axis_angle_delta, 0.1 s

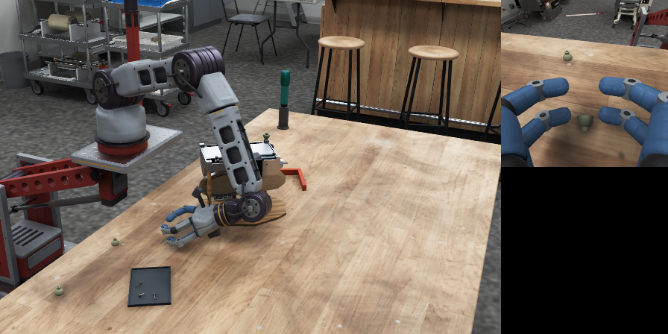R 643 -312 37, -90 -24 -38, -26 97 0, 30, tips 18 -23 131, 18 23 131, -18 23 130, -18 -23 130. Base. Camera 1390 -1491 825, -36 84 -40, 91 41 2

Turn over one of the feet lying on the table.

position: 0.0 0.0 0.0; rotation: 0.24 -0.97 0.00 15.9; gripper: 3.0; thumb: 0.0 0.0 0.1; index: 0.0 0.0 0.0; middle: 0.0 0.0 0.1; ring: 0.0 0.0 0.1
base: 0.0 0.0 0.0
